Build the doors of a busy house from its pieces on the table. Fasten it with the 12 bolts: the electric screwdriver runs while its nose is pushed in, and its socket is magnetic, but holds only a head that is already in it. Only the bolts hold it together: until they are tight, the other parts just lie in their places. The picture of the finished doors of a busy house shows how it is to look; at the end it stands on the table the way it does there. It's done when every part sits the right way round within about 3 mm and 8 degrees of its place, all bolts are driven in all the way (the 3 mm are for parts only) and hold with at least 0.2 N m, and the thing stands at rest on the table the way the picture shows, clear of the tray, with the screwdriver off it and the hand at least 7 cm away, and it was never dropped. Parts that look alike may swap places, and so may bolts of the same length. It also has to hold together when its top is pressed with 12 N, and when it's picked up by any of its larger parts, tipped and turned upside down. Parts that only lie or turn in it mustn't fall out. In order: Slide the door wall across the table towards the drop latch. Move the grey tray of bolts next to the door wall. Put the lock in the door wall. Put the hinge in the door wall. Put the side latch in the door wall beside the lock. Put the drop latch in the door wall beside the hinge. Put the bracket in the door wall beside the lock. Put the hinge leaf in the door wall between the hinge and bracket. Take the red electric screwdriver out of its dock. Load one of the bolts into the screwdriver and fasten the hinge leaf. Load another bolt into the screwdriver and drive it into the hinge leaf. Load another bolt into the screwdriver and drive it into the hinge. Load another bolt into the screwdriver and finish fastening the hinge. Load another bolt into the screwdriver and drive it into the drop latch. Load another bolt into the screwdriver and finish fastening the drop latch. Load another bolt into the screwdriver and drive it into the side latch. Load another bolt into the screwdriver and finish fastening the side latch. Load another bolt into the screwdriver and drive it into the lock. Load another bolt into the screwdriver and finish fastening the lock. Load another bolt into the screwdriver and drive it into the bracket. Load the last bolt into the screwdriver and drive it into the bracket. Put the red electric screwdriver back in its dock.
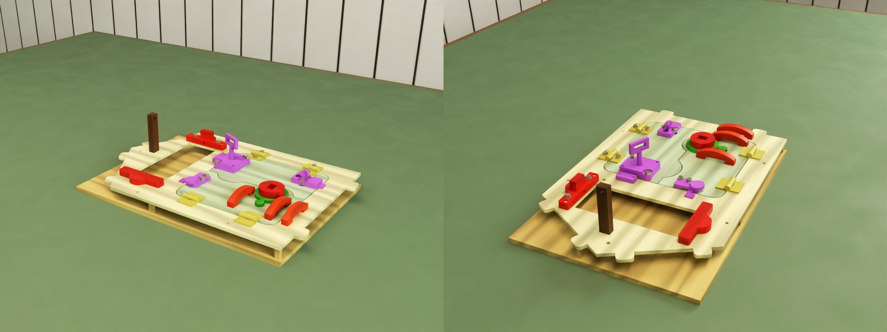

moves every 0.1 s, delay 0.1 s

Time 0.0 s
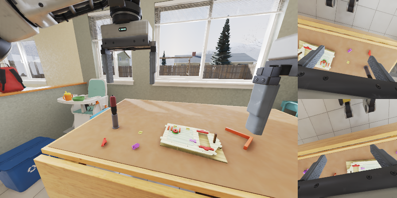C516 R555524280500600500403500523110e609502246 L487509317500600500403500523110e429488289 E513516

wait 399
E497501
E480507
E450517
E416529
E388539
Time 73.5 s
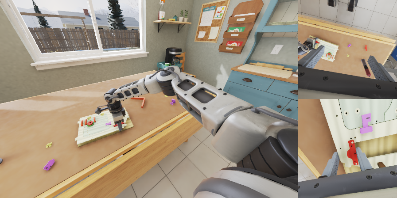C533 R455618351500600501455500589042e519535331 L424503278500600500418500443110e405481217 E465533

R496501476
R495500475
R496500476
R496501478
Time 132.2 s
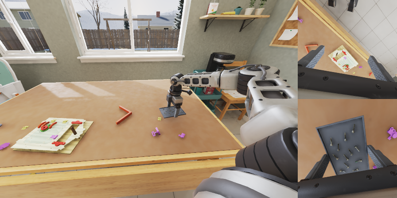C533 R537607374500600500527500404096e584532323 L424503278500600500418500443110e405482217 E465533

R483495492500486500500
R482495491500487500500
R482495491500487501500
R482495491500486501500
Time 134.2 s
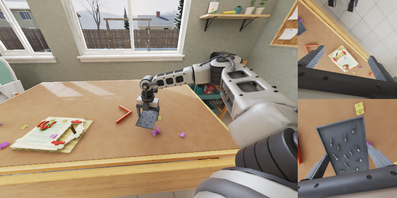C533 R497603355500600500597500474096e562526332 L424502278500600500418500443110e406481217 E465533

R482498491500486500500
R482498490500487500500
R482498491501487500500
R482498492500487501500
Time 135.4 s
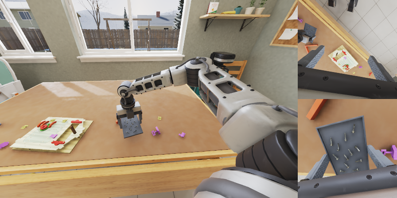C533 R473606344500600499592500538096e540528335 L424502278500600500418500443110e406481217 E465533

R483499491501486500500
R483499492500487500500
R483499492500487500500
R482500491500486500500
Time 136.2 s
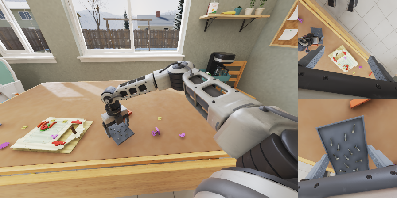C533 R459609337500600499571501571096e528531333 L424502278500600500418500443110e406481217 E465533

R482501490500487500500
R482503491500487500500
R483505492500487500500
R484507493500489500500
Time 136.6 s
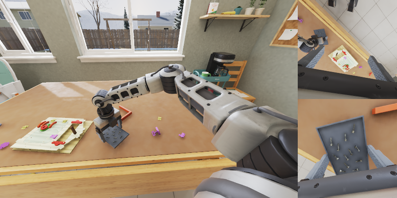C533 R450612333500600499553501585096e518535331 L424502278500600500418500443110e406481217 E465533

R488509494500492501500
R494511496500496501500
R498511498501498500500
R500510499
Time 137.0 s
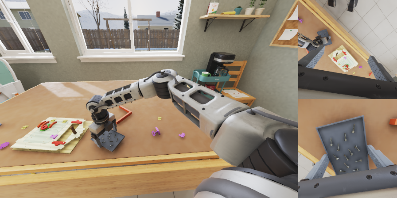C533 R446616331499600499544501590096e514538329 L424502278500600500418500443110e406481217 E465533

R500507500
R500504500
R500502500
R500501500
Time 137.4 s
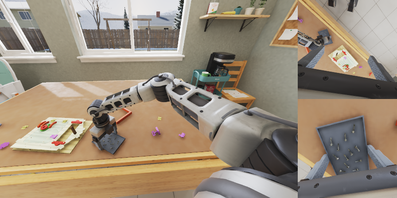C533 R446621331500600500543500590096e513540329 L424502278500600500418500443110e406481217 E465533

hold
hold
hold
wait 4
R500502500499500500514
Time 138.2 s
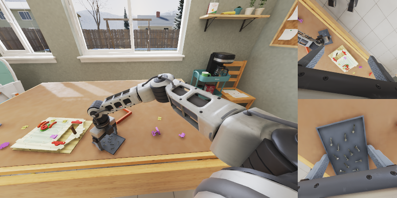C533 R445622331500600500543500590096e513541329 L424502278500600500418500443110e406481217 E465533

hold
hold
hold
hold
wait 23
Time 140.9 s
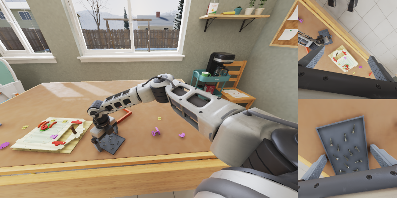C533 R445622331500600500543500590110e513541329 L424502278500600500418500443110e406481217 E465533

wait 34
R501496500
R501487500
R500477500
R500471500
R500468501
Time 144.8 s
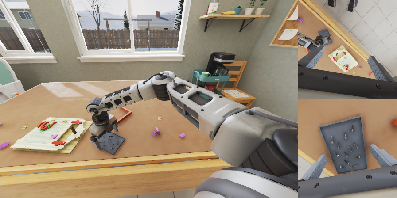C533 R446617331500600499543501590110e514538329 L424502278500600500418500443110e406481217 E465533

R500467500500500500500e503479501
R499471500
R500478500
R500487499
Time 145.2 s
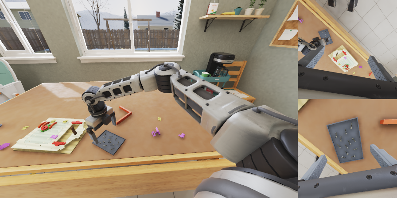C533 R446604331500600500543501590110e516531330 L424503278500600500418500443110e405482217 E465533

R500494500
R500498500
hold
hold
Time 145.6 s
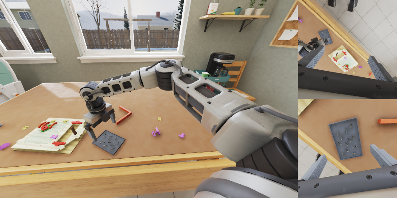C533 R446600331500600499543501590110e516529330 L424503278500600500418500443110e405482217 E465533

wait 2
B500500497
R504500502500501500500 L502500503500501500500 B500500488
R511500506500503500500 L506500508500503500500 B500500474
R518500510500504500500 L511500513500504500500 B500500460
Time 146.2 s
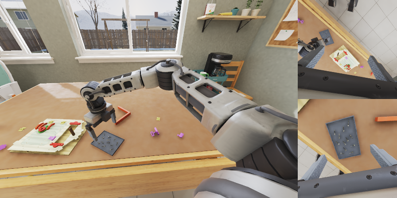C533 R447600332500600499545501590110e516529330 L424503279500600500417500444110e406482217 E465533

R522501511500505500500 L513500516500505500500 B500500448
R523500510500506500500 L513500515500506500500 B500500439
R521500508500505500500 L511500513500505500500 B500500432
R516500506500504500500 L509500510500504500500 B500500428
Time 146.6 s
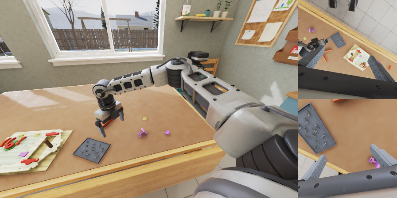C533 R456600336499600500551501586110e522528333 L429503285501600500413500451110e409481221 E465533

R511500504 L506500507 B500500427
R505500502500501500500 L503500503 B500500430
R500500500 L500500499 B500500435
R494500498500499499500 L496500496501499500500 B500500443
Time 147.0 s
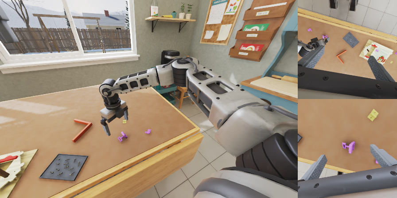C533 R460600337499600500554501584110e527528334 L431503288501600499412500453110e411481225 E465533

R488500495500497499500 L493500493501498500500 B500500454
R483500493500496500500 L490500489500496500500 B500500467
R480500491500495500500 L488500486500495500500e495501486 B500500481
R477500489500494500500e478501493 L487500484500494500500
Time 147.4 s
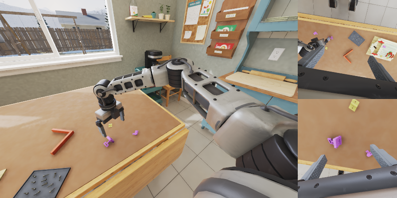C533 R454600335499600499550501586110e525528333 L428503284500600500414500449110e409481223 E465533

R478500489500494500500 L487500484500494500500
R483499492500496500500 L491500488500496500500
R491500495500498500500 L496500494
L499500498
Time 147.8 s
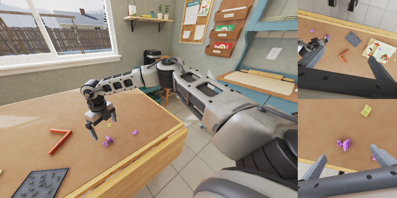C533 R446599331500600499544501590110e517528330 L424502279500600500418500443110e406481218 E465533

hold
R499500500
L500500500500499500500
hold
hold
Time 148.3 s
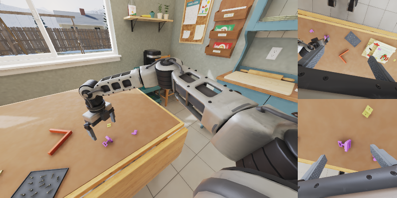C533 R446599331500600499544501590110e516528330 L424502278500600500418500443110e406481217 E465533

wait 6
E504501
E523504
E554509
E588515
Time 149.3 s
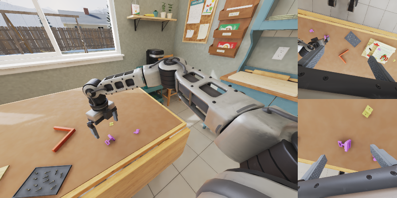C534 R451599334500600499548501588110e521527329 L426502282500600500415500447110e405481222 E468533

E616519
E632522
E634522
E620520
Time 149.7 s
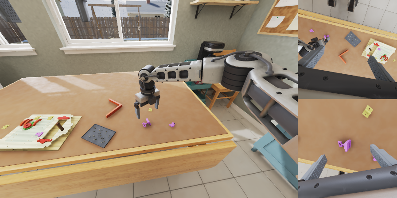C538 R507597345499600500584501555110e567526307 L461500311500600500400500493110e414479267 E496538

E594515
E558509
hold
hold
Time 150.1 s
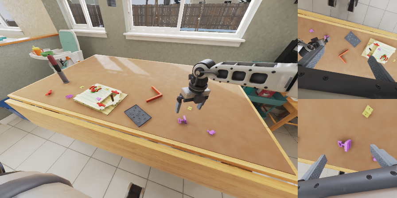C542 R551595334499600500598501519110e592524276 L495499320500600500405500531110e435478298 E518542

hold
hold
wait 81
R500500500500499500491
R499502499500490500500
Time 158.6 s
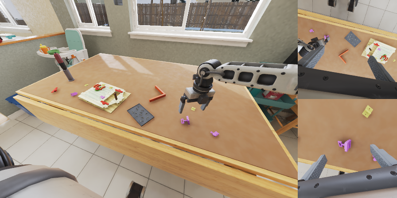C542 R553595333499600500599501517108e593524274 L497498320500600500406500533110e437478299 E520542

R499505499500480500485
R498508498500470500500
R497510497501462499485
R496511497501458499500
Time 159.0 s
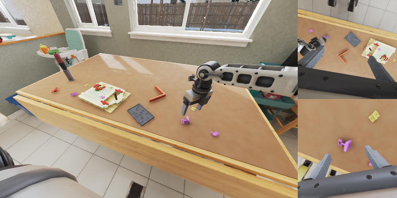C542 R552598332500600500587500550073e593526274 L497498320500600500406500533110e437478299 E520542

R497511497501457500486
R497510498501458500500
R497510498501461499492
R497509498500467499500
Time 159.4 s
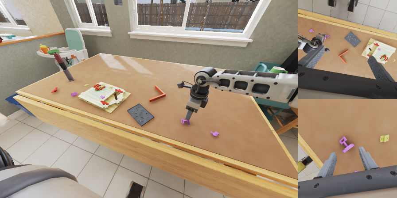C542 R551602331500600501547499588057e593529274 L497498320500600500406500533110e437478299 E520542

R498507498500475500500
R499503500500486500500
R500501500
hold
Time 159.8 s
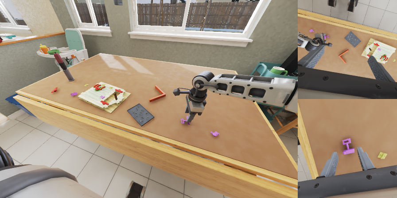C542 R550605330500600502511498599049e593531275 L497498320500600500406500533110e437478299 E520542

hold
hold
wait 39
R500502500500500500497
R501508500
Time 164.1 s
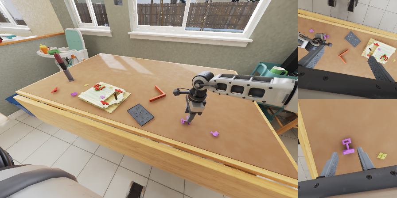C542 R550605330500600502511498599049e593531275 L497498320500600500406500533110e437478299 E520542

R501515501
R501518502
R501517502
R501515501
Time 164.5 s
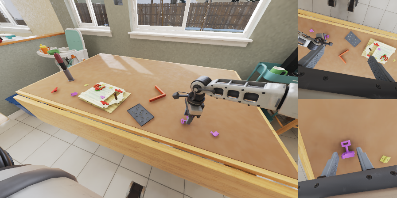C542 R551612331500600501511499599046e592535275 L497498320500600500406500533110e437478299 E520542

R500512500500500500503
R499511500
R500511500500500500496
R500507500
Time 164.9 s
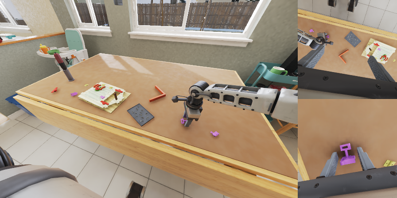C542 R551617331500600501511499599049e591537276 L497498320500600500406500533110e437478299 E520542

hold
hold
R500500500500500500460
R500500500500500500460
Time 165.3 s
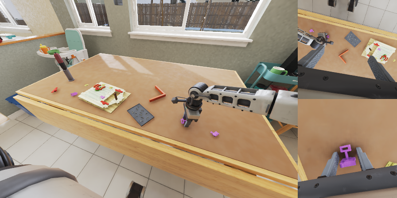C542 R551618331500600501511499599032e591538276 L497498320500600500406500533110e437478299 E520542

R500500500500500500490
R500500500500500500490
R500500500500500500490
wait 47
R500498500 L501502501499500499495
R500488499e502490500 L506511503496500496500e496502501
R499477500500500501500 L513523506493499491490
R496467501500503506500 L518533509491499487500e489517514
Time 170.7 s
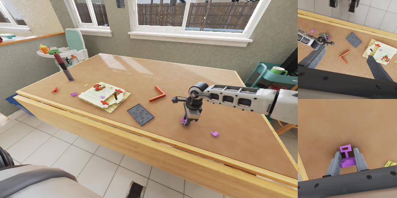C542 R550616331500600501511498599031e591537276 L498501321503600497406504533105e436478299 E520542

R493462503499507512500 L521539512488499485493
R488457504497511520500 L522539512487499484500
R483454505497514527500 L523539512487499483494
R480452505497516530500 L523539512487499483500e492531519
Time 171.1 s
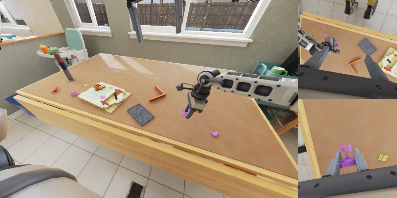C542 R547599332483599501520503598031e596532272 L507516325524595481409529529092e432488307 E520542

R479451505497517531500 L523539513486498483493
R480452505497516530500 L522538513486498483500
R482455505497515528500 L522537513487499483493
R487462505497512522500 L522537514487499483500
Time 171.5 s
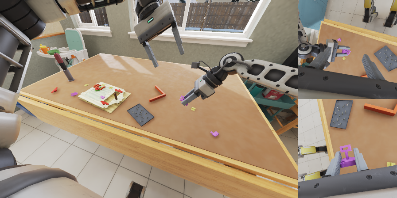C542 R539578334442581506539520590031e604534266 L517533330547580463419556518079e430503315 E520542

R492472504498509516500 L521537515487498483493e505539512
R496485503499505509500e504500496 L521536515487498483500
R499495501 L520534513488499484497
L516529511490499487500
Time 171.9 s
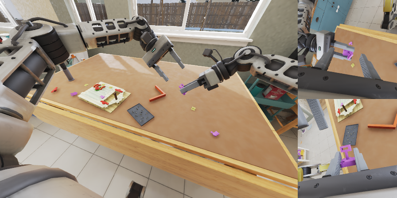C542 R535565336425565513544534583031e607535263 L528551338567554449438579502062e434525322 E520542

L512522508492499491500
L507511504496499495500
hold
hold
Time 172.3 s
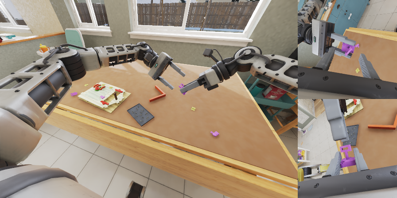C542 R535565336425565513544534583031e607535263 L532559340573541445448585493062e437532323 E520542

hold
hold
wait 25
L501501499500500500492
L505504496
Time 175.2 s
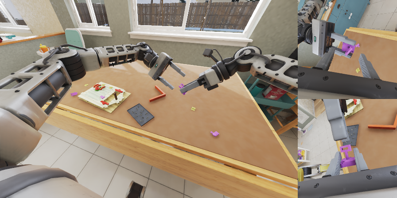C542 R535565336425565513544534583031e607535263 L532559340573541446448585493062e437532323 E520542

L509507492499500500489
L511507491
L510506492
L509506493
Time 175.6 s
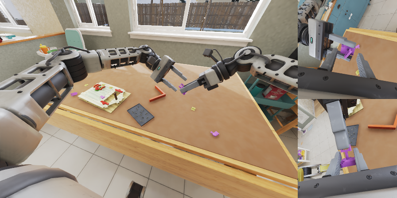C542 R535565336425565513544534583031e607535263 L535561338573540445448585492049e438533323 E520542

L508506493
L508505493
L507504494500500500503
L504502497
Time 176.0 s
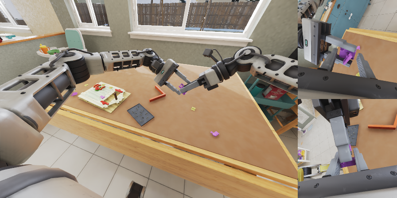C542 R535565336425565513544534583031e607535263 L539563335573540445448585493049e439535323 E520542

L501501499500500500496
L500500500
L500500500500500500460
L500500500500500500460
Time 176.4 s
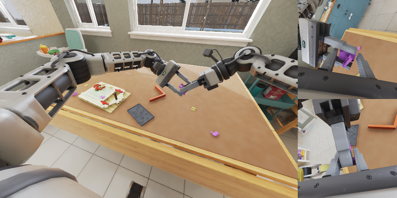C542 R535565336425565513544534583031e607535263 L540564334573540445448585493039e440535323 E520542

L500500500500500500490
L500500500500500500490
L500500500501500500490
hold
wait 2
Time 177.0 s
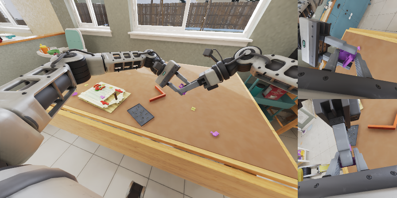C542 R535565336425565514544533583031e607535263 L540564334573540446447585492039e440535323 E520542

hold
R500500500499500501500
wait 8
R500500500500500500514
R500500500500500500508
hold
hold
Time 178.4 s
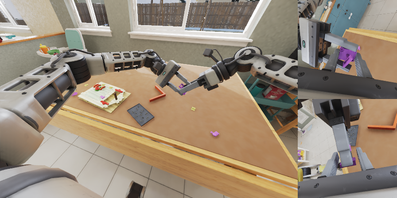C542 R535565336425565514544533583039e607535263 L540564334573541446448585493039e440535323 E520542

R500499500
R505495499
R511490498
R515487498
